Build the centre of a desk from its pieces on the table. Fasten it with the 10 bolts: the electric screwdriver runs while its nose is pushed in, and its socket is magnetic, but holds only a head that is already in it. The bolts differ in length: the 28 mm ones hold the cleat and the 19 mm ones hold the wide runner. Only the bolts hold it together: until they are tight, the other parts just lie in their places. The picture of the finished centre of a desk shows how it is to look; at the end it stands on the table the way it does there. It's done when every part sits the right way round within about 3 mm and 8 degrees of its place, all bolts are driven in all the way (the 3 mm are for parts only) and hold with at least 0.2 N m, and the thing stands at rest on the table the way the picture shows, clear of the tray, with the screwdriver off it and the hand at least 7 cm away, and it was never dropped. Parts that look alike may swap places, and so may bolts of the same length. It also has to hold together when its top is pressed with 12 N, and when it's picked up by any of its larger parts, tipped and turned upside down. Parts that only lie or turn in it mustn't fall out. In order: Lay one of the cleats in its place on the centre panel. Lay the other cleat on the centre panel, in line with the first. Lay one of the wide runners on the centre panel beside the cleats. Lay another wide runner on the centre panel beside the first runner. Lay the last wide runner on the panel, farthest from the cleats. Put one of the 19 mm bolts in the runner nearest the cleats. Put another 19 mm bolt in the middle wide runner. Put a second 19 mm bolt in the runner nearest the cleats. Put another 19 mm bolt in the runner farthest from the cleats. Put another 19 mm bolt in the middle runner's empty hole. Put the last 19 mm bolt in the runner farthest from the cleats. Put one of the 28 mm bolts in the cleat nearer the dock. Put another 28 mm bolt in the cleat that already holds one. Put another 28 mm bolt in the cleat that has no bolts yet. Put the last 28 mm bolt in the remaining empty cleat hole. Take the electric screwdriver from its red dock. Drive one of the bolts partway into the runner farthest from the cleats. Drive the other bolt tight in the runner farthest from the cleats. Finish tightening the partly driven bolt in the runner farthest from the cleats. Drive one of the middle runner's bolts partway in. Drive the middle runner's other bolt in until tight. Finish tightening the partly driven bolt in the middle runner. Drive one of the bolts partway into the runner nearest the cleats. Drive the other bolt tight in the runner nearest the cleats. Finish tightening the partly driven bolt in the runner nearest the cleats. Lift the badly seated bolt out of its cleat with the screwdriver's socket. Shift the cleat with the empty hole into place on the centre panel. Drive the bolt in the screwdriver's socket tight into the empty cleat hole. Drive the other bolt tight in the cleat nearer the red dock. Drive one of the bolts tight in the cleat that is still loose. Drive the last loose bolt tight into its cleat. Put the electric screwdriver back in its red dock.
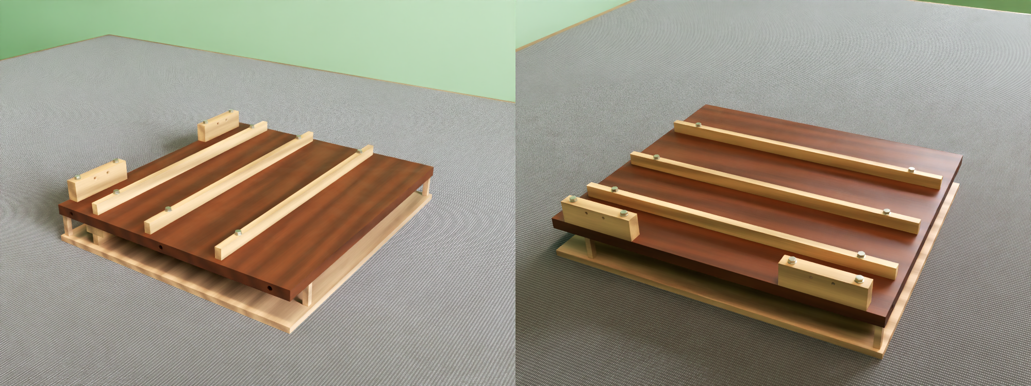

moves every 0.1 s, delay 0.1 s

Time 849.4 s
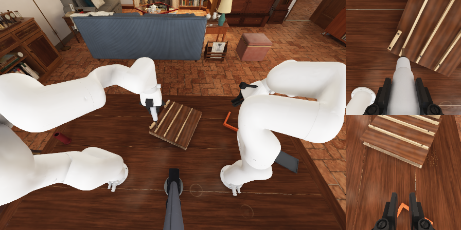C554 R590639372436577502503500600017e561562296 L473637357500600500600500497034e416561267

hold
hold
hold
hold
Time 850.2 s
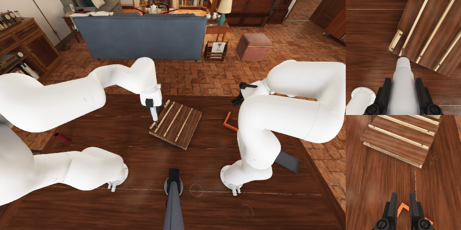C554 R590639372436577502503500600017e561562296 L473637357500600500600500497034e416561267

hold
hold
hold
hold
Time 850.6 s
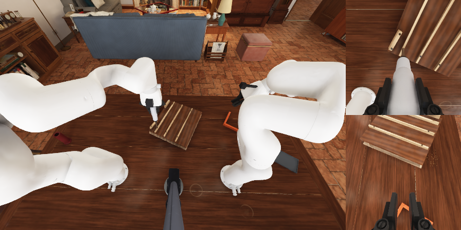C554 R590639372436577502503500600017e561562296 L473637357500600500600500497034e416561267

hold
hold
hold
hold
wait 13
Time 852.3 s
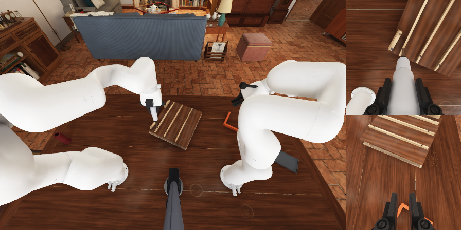C554 R590639372436577502503500600017e561562296 L473637357500600500600500497034e416561267

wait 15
L499503499500498500500
L500501500500494500500
L500500500500494500500
L500499500500497500500
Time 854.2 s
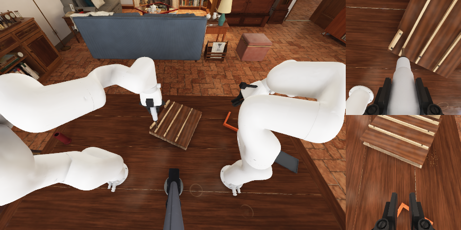C554 R590639372436577502503500600017e561562296 L473637357500600500600500503034e416561267

L500498500
L500497500
L500496500
L500495500
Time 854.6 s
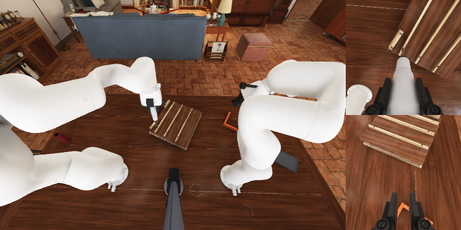C554 R590639372436577502503500600017e561562296 L473637357500600500600500504034e416561267

L500494500
L500494500
L501493503
L503491509
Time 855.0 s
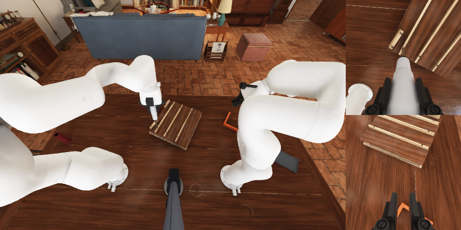C554 R590639372436577502503500600017e561562296 L473635357500600500600500504034e416561267

L508493520
L515495532500501500500
L519496539500502500500
L520497542500502500500
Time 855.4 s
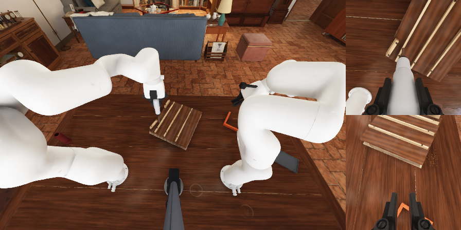C554 R590639372436577502503500600017e561562296 L478632367500600500600500503034e419559276

L521498542
L521498541500501500500
L521496540501502499500
L521496539
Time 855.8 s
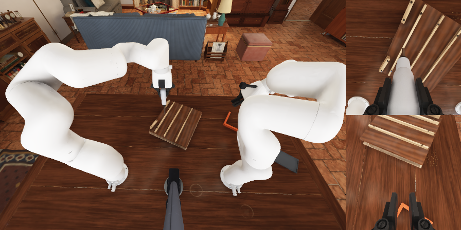C554 R590639372436577502503500600017e561562296 L487631385500600499600500501034e425559296

L522496541501502500500
L522495542500502500500
L520495537
L515497529
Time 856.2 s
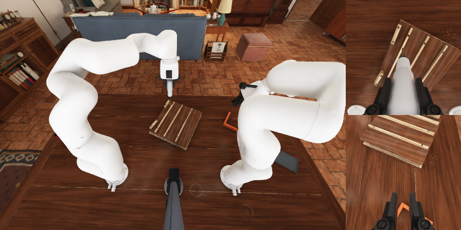C554 R590639372436577502503500600017e561562296 L496630403500600499600500498034e431564315

L510498518501501500500
hold
hold
hold
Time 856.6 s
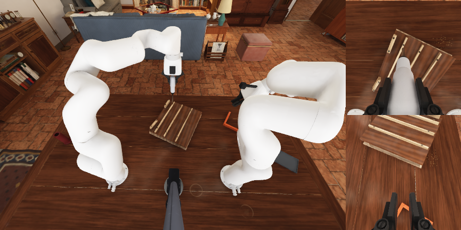C554 R590639372436577502503500600017e561562296 L499630409500600500600500497034e435569324

hold
hold
hold
L500499500
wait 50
L500500501
L500503501
L500505502
